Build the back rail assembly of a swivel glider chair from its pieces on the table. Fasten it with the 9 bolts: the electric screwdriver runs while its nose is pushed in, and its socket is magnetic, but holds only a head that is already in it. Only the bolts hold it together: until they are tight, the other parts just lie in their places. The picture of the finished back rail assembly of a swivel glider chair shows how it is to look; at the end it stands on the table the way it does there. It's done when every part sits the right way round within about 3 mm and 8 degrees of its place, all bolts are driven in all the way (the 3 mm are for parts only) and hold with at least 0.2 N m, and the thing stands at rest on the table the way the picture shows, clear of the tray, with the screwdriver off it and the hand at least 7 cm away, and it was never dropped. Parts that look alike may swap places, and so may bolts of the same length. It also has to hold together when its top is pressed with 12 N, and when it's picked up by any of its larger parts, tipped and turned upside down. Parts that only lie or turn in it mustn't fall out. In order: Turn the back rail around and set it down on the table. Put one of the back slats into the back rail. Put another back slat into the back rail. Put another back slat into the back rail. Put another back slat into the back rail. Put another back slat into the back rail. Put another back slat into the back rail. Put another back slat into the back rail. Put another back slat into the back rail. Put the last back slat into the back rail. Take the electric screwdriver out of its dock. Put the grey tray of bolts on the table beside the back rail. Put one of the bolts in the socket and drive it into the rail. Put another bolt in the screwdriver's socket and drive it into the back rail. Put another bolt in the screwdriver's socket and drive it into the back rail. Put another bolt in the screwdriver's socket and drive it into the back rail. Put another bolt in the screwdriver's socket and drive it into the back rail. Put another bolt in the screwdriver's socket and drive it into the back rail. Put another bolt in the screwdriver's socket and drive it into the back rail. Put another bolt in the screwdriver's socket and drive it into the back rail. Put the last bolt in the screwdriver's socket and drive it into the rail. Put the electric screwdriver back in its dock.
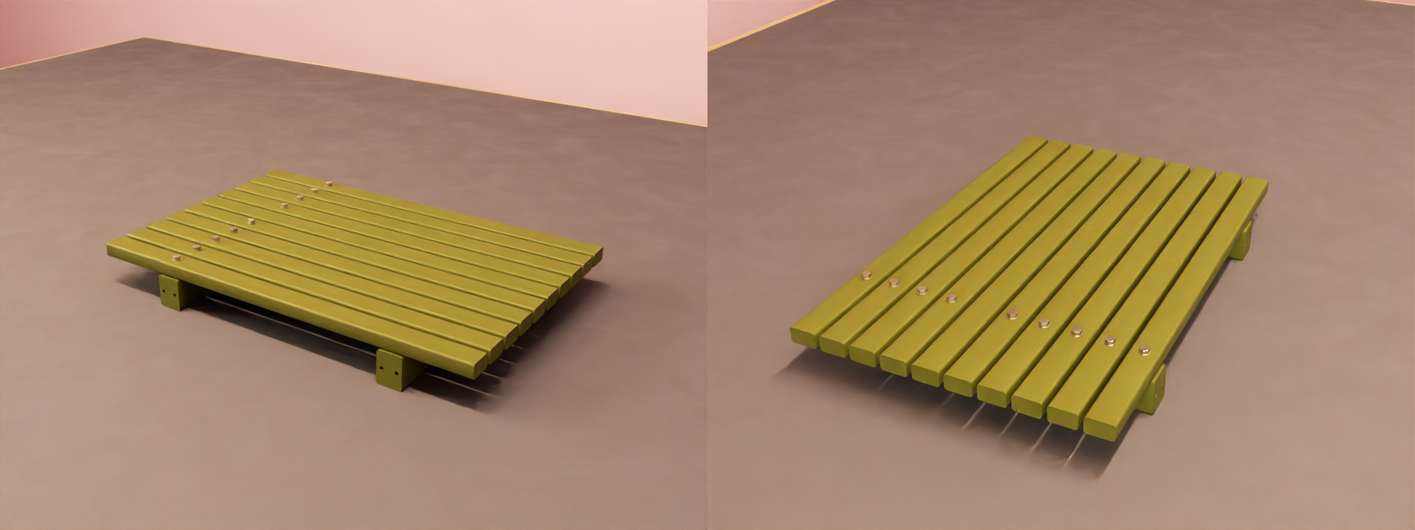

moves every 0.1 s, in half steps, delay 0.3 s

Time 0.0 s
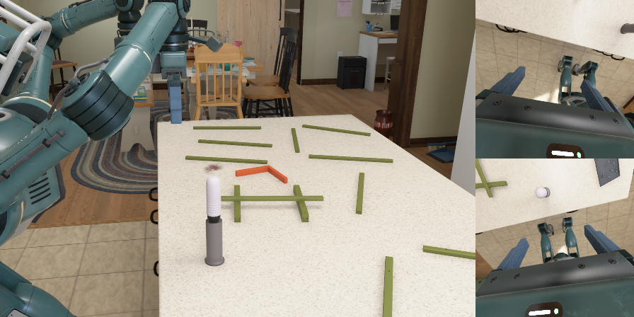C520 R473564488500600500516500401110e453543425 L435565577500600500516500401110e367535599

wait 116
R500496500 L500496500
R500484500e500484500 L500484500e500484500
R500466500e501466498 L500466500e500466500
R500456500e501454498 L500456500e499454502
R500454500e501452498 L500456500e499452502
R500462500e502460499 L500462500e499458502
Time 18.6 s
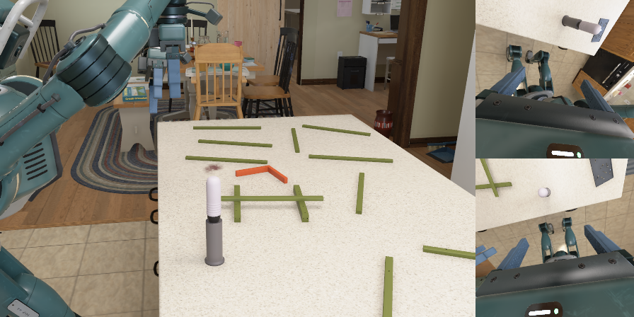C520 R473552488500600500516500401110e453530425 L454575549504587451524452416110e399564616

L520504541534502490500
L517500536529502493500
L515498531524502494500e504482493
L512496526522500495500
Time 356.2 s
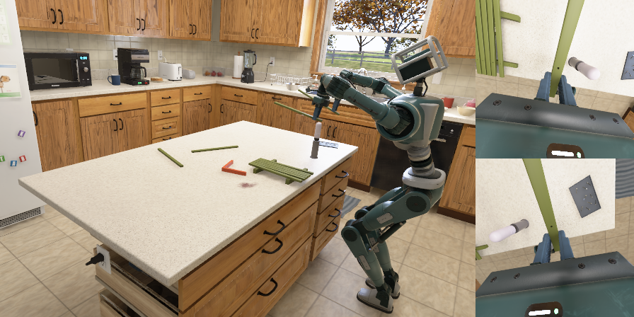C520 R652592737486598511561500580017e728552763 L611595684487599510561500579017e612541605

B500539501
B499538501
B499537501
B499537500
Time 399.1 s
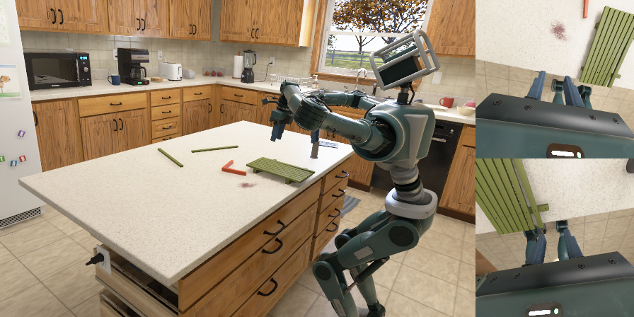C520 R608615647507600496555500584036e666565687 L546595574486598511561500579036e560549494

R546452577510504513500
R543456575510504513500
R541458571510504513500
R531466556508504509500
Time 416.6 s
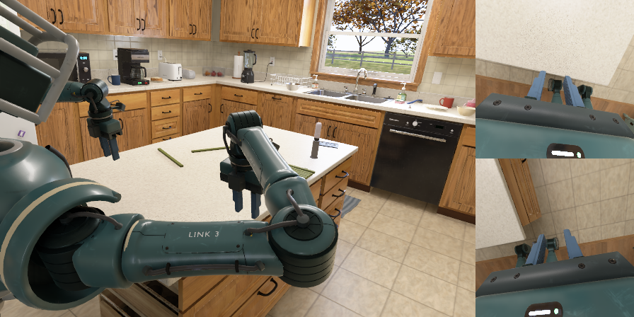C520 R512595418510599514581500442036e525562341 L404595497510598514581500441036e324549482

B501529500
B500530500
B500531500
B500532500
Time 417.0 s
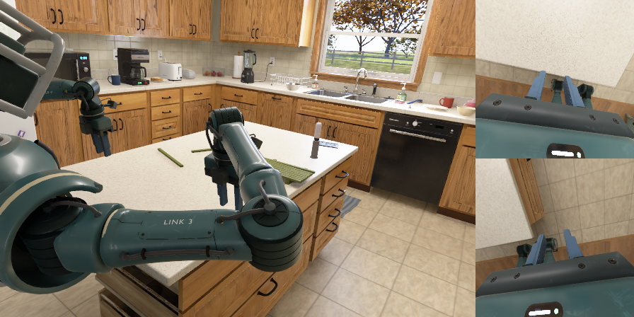C520 R502595425510599514581500441036e515562348 L394595504510598514580500441036e314549489

B501533500
B501534500
B501535500
B500535500
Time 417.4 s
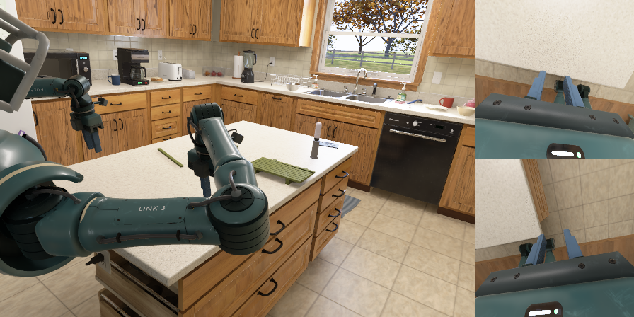C520 R491595433510599514581500441036e504562356 L383595512510598514580500441036e303549497

B500536500
B500536500
B501537500
B501537500
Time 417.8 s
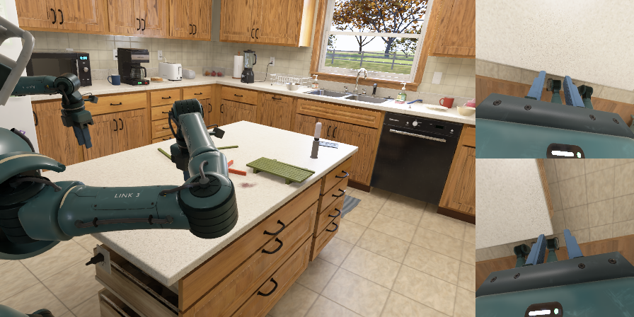C520 R479595443510599514581500441036e492562366 L371595521510598514580500441036e291549507

B501539500
B500539500
B500539499
B501539499
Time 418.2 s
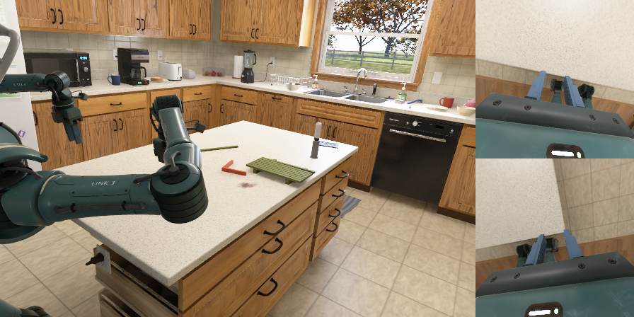C520 R465595453510599514581500441036e479562376 L358595531510598514580500441036e278549517

B501539500
B501540500
B500541500
B500540500
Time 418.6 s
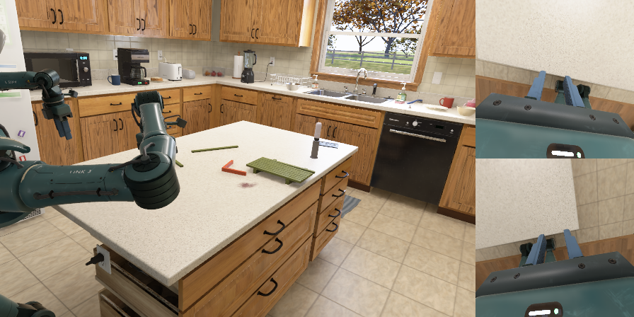C520 R451595463510599514581500441036e465562386 L344595542510598514580500440036e264549527

B501541500
B501541500
B500540500
B500540500
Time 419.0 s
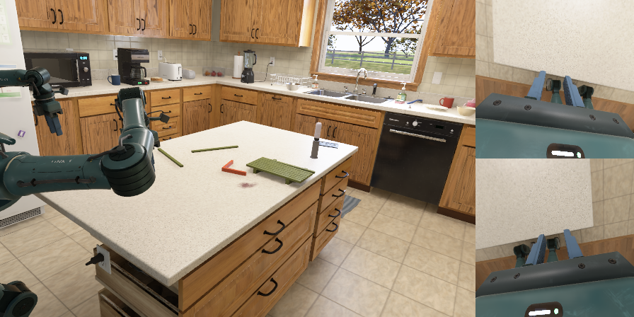C520 R437595473510599514581500441036e451562396 L330595552510598514580500441036e250549538

B501540500
B501541500
B501540500
B501540499
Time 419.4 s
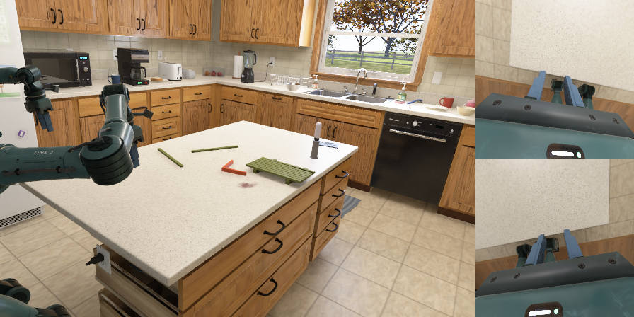C520 R423595484510599514581500441036e436562407 L315595563510598514580500441036e235549549

B500539499
B500539500
B500538500
B501538500
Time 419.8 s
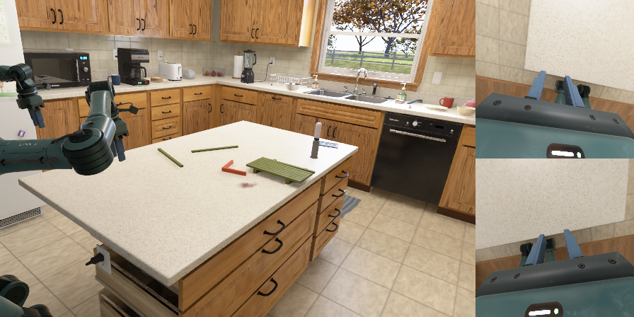C520 R408595495510599514581500441036e422562418 L301595574510598514580500440036e221549560

B501538500
B501538500
B500536500
B500535500
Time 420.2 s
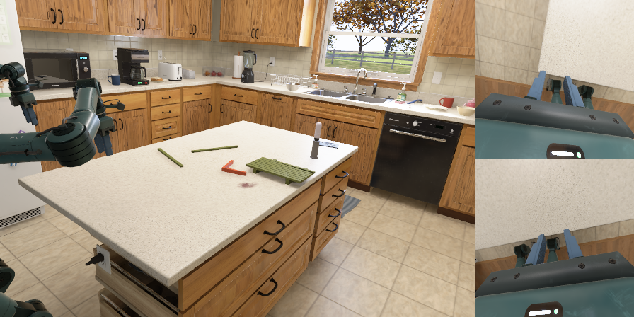C520 R395595505510599514581500441036e408562428 L287595584510598514580500440036e207549570

B501535500
B501535500
B500534500
B500532500
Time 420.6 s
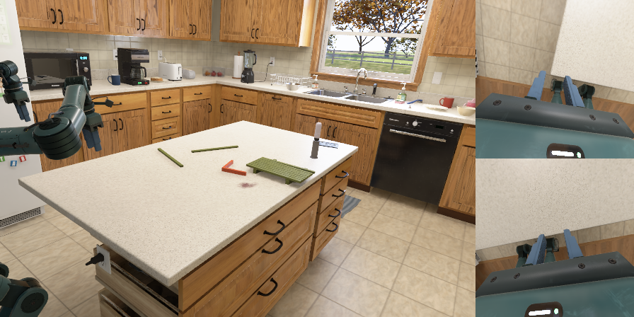C520 R382595515510599514581500441036e395562438 L274595594510598514580500440036e194549580

B501532500
B501531500
B500530499
B500529499
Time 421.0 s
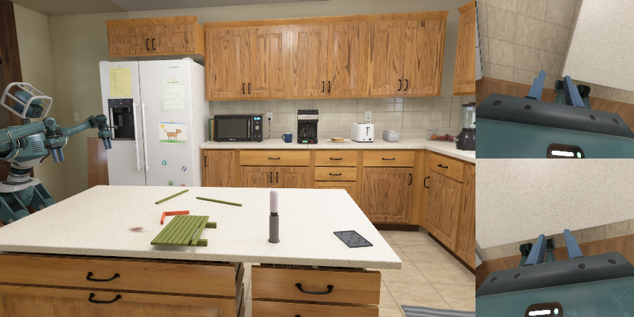C509 R248572692517599498487500401036e187539643 L266572824517598498486500401036e215526887

B500528500
B501528500
B501526500
B500524500
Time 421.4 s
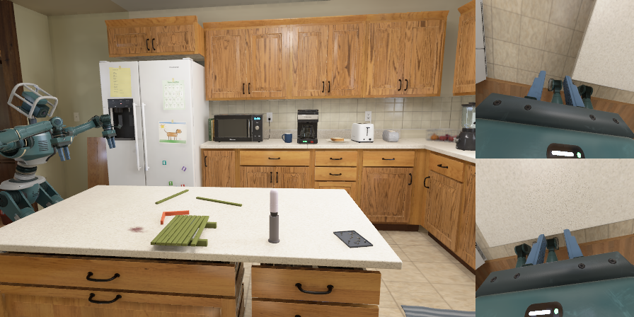C509 R250572705517599498487500401036e189539656 L268572837517598498486500401036e217526901

B500524500
B500523500
B500522500
B501520500
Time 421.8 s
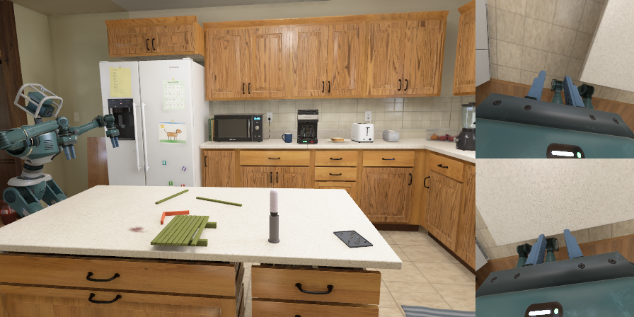C509 R252572716517599498487500401036e191539668 L270572849517598498486500401036e219526912

B501518500
B500517500
B500516500
B500515500
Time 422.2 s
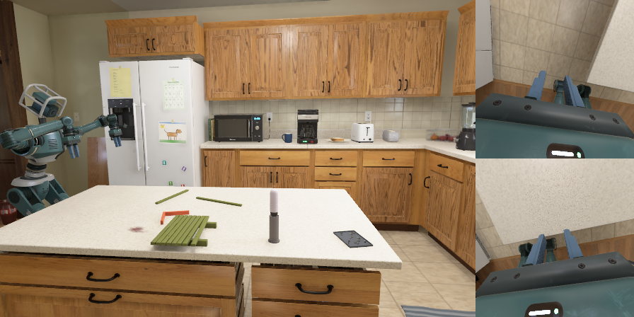C509 R253572726517599498487500401036e192539678 L272572858517598498486500401036e221526922

B500514500
B500513500
B500511500
B500509500
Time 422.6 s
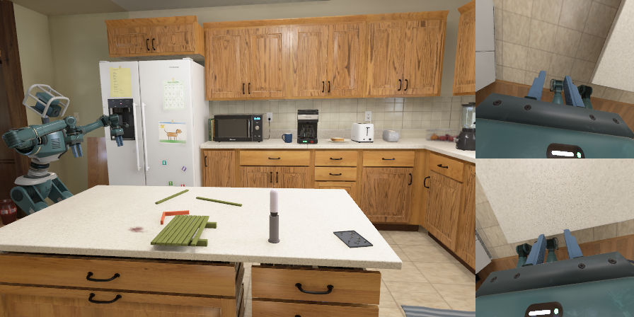C509 R254572733517599498487500401036e193539685 L273572865517598498486500401036e222526929

B500508500
B500507500
B500505500
B501504500
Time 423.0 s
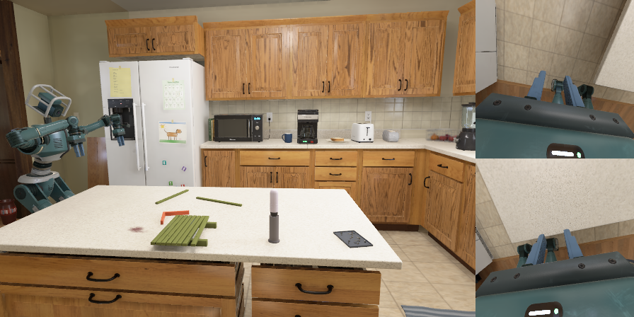C509 R255572738517599498487500401036e194539690 L273572870517598498486500401036e222526934

hold
hold
B499501498
B499504494
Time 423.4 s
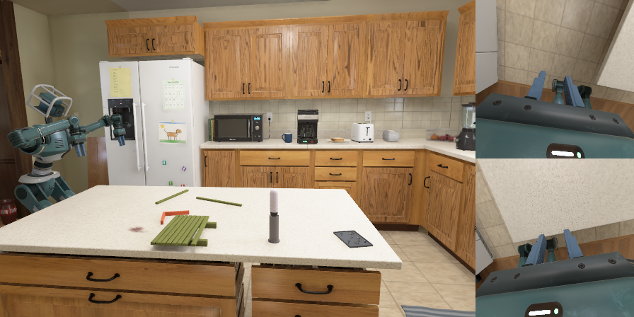C509 R256572741517599498487500401036e194539692 L274572873517598498486500401036e223526936

B500507490
B501509485
B501511481
B500513477
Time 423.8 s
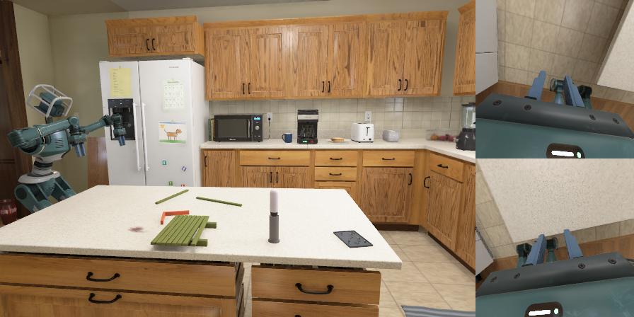C509 R255572741517599498486500401036e193539693 L274572872517598498485500401036e224526937

B500516472
B500519468
B501521464
B501523461
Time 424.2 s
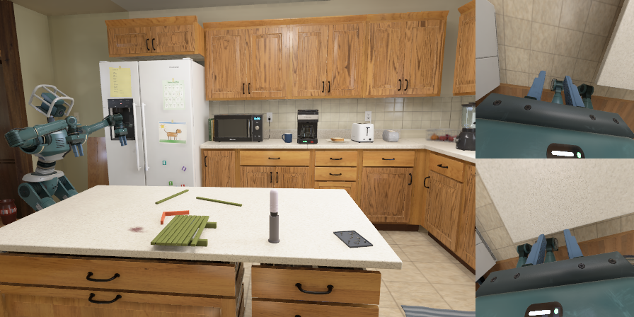C509 R251572740517599497481500402036e187539696 L278572871517598497480500402036e231526937

B501525458
B501527454
B501529451
B501530448
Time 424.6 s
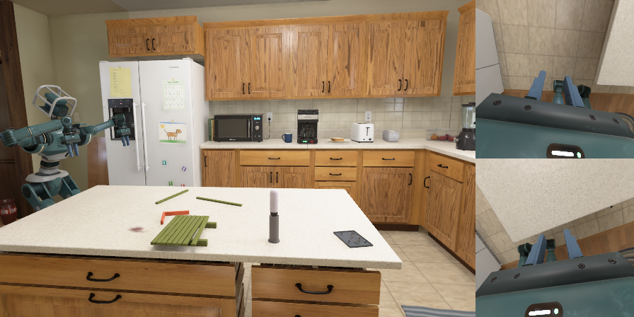C509 R244572740516599495470500405036e175539702 L284572866517598495469500405036e245526938

B502532445
B502533443
B502535440
B502536438
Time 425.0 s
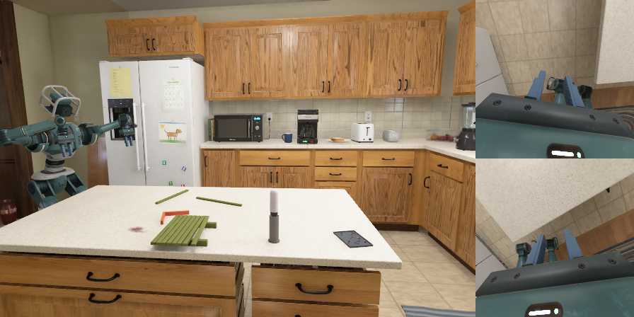C509 R233572740516598492456500410036e159539714 L292572860516598492455500411036e264526936

B502537437
B502538436
B502538435
B503538434
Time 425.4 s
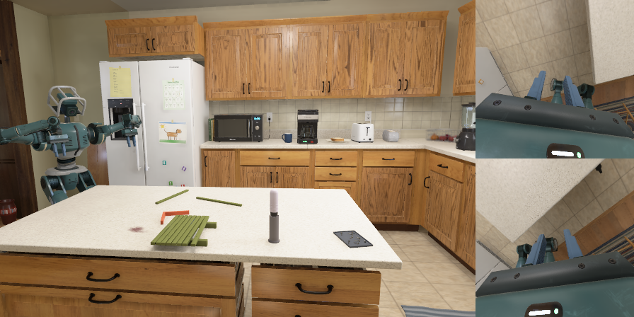C509 R220572743514598490440500420036e143539731 L300572850514598490440500420036e287526930

B503539434
B502540432
B502539433
B502538434
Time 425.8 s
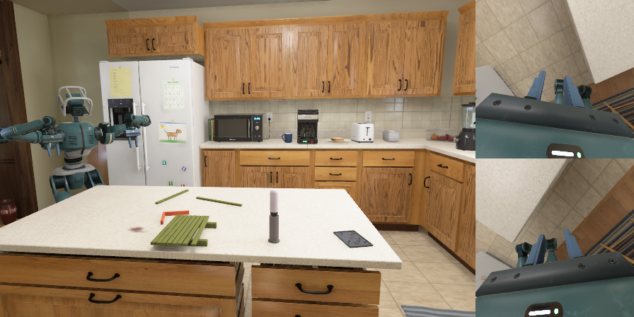C509 R207572749512598487425500433036e129539752 L307572837512598487425500434036e310526919

B503538433
B503538435
B502538436
B502536438
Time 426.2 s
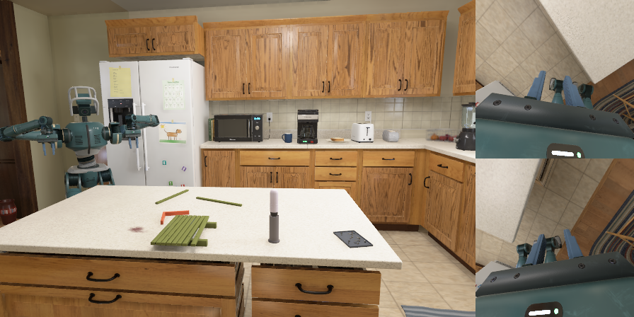C509 R195572758509598485413500450036e119539777 L311572823509598485413500451036e331526902

B502535439
B502534442
B501533444
B501531447
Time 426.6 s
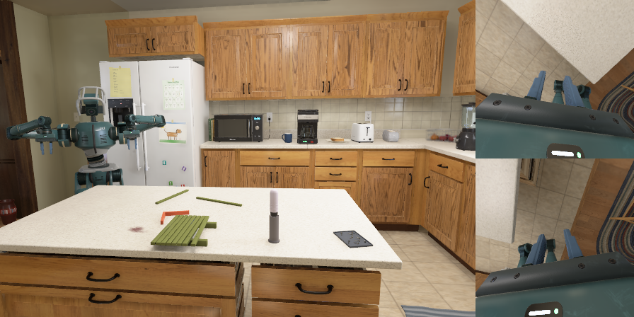C509 R185572768505598484405500468036e115539802 L312572809506598483405500469036e347526883

B501529450
B502528453
B501526455
B501523460
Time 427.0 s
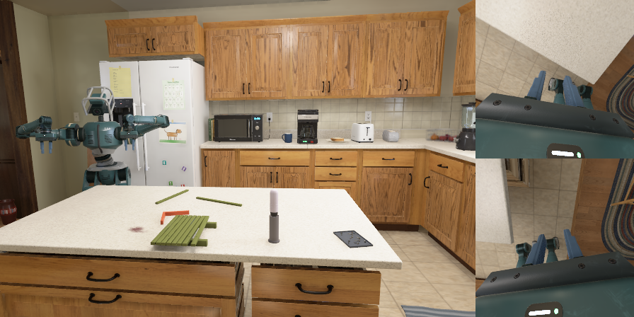C509 R179572779502598483401500485036e116539824 L311572797503598483401500486036e358526864

B501522463
B501520466
B500517470
B500514475
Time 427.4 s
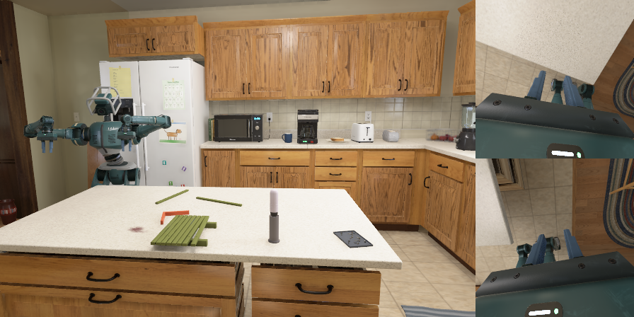C509 R175572787500598483400500499036e119539842 L308572788500598483400500500036e364526847

B500512479
B500510483
B500508488
B500505492
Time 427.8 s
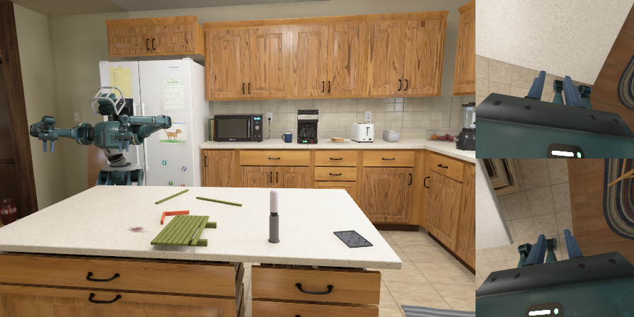C509 R173572794499598483400500508036e122539853 L306572782499598483400500509036e367526835

hold
hold
hold
hold
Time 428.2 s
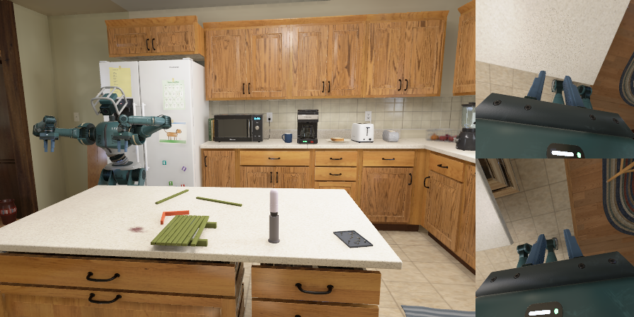C509 R173572797498599483401500513036e124539858 L305572779498598483401500514036e368526830

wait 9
B500501499
B499503498
B498506497
B497509495
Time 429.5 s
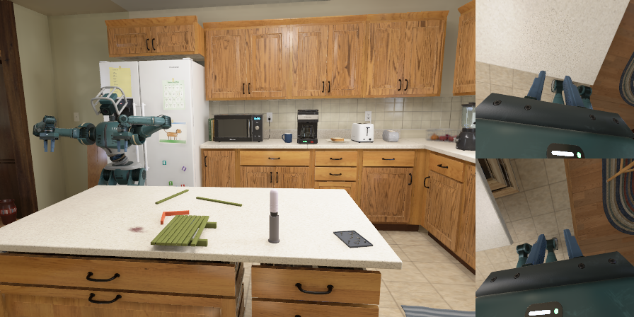C509 R173572797498599483401500513036e124539858 L305572779498598483401500514036e368526830

B497511493
B497514492
B496516491
B495518490
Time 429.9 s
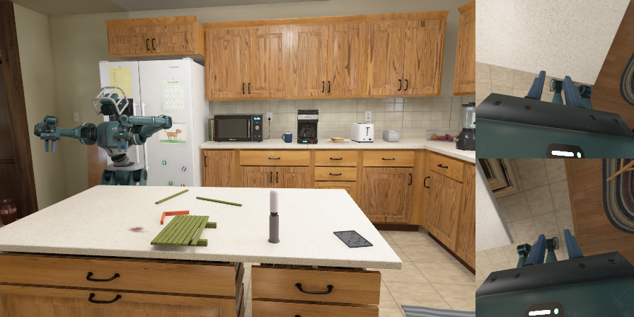C509 R174572798498599483401500514036e126539860 L306572779498598483401500515036e370526830

B494520488
B494523487
B494525486
B493527485
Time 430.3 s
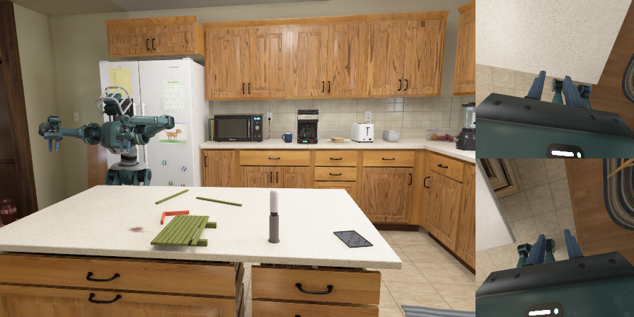C509 R179572801497599483401500516036e132539864 L310572778497598483402500517036e375526827

B492528483
B492530482
B492532482
B492533481
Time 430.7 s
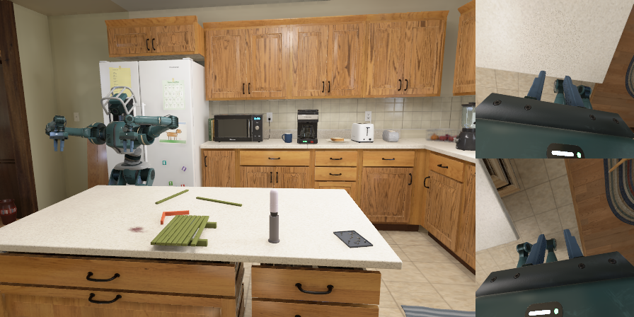C509 R186572806496599483402500521036e142539871 L316572777496598483402500522036e384526823

B491534480
B490536479
B490537479
B490538479
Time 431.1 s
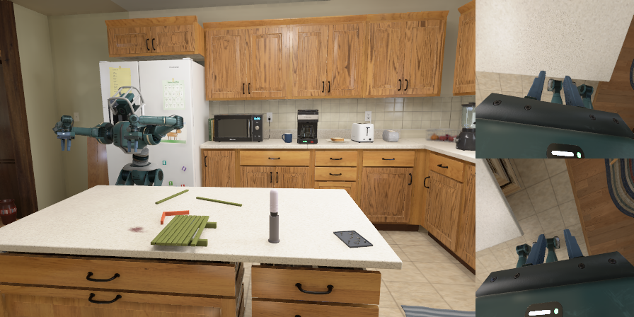C509 R195572811495599483403500526036e156539879 L324572776495598483404500527036e394526818

B490539478
B491538478
B490539477
B490540477
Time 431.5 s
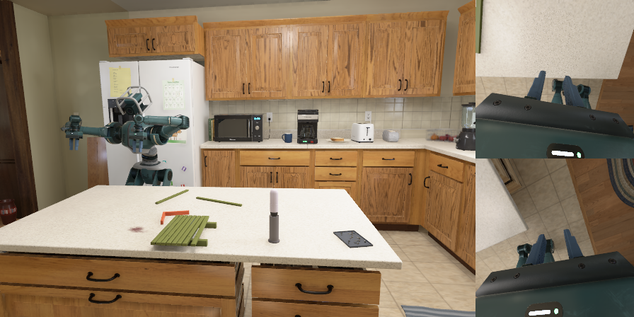C509 R207572817494599484405500532036e172539887 L333572773494598483406500533036e405526810

B490540477
B490539477
B490539477
B490538478
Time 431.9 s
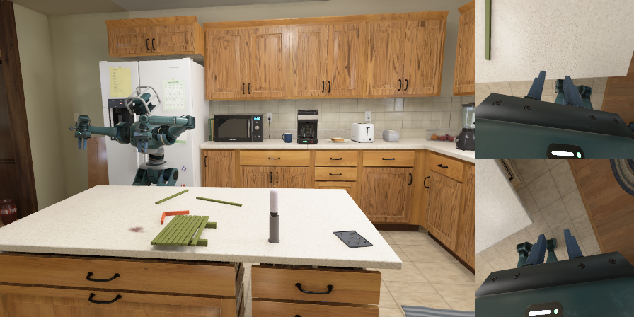C509 R220572822493599484408500539036e189539895 L342572770493598484408500540036e417526802

B490538478
B490537479
B491536479
B491535480
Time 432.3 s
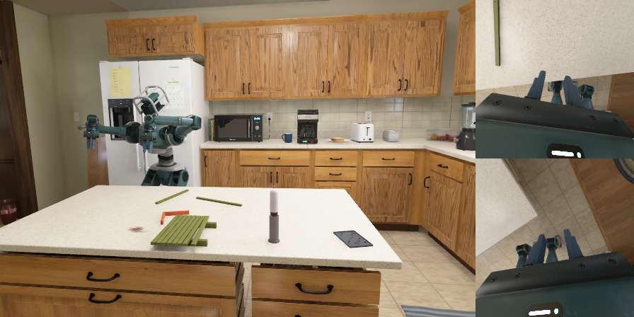C509 R232572827492598485411500545036e207539901 L351572766492598484411500546036e428526792

B491534480
B492532481
B492531482
B492529484
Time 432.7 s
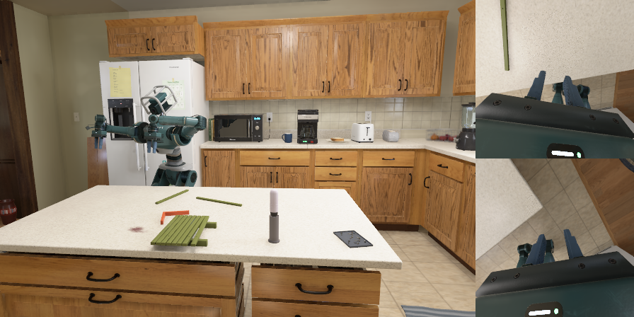C509 R245572830491599485414500551036e224539906 L359572761491598485415500552036e437526783

B493527485
B494525486
B494523486
B494521487
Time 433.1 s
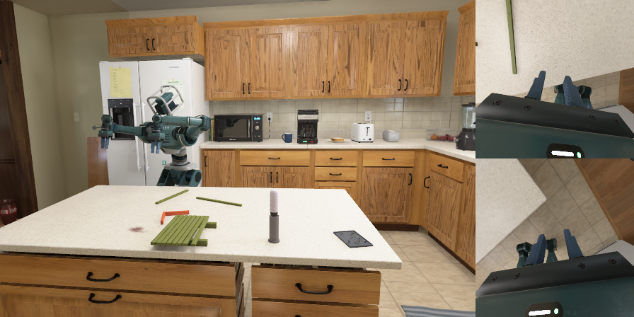C509 R255572832490599486417500556036e239539909 L366572757490598485418500557036e445526775

B495519489
B495517491
B496514492
B497511493
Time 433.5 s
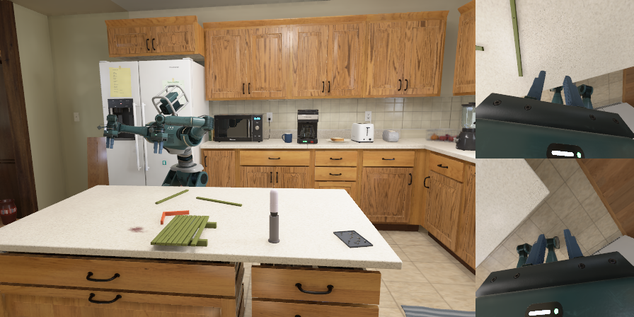C509 R263572834490599486419500559036e251539911 L370572754490598486420500560036e451526768

B498509494
B498507496
B499504498
hold
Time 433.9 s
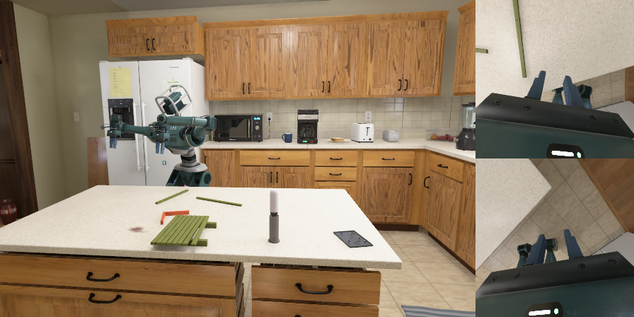C509 R269572834489598486421500561036e258539912 L373572752489598486422500562036e454526764

hold
hold
hold
hold
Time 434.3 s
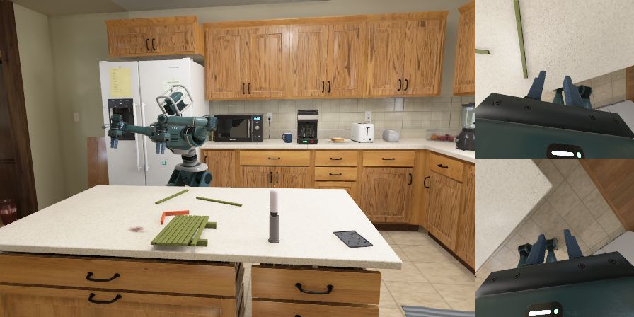C509 R270572834489599487421500562036e260539912 L374572751489598486422500563036e455526762

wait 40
L502504496500492502500
L501508488502480502500
L503518478504464504500
L505526468504450506500
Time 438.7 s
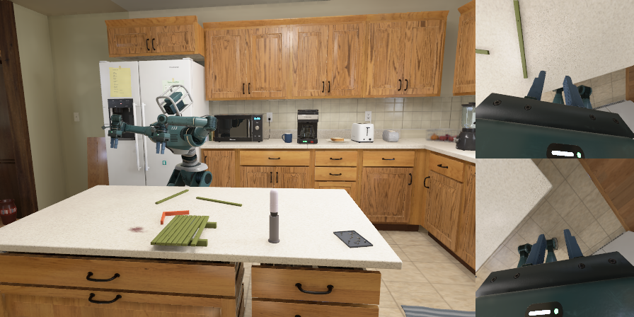C509 R270572834489599487421500562036e260539912 L374572751489598486422500562036e455526762

L508530462504440508500
L508530460504434510500
L508532462506434510500e504506500
L508534460506432510500
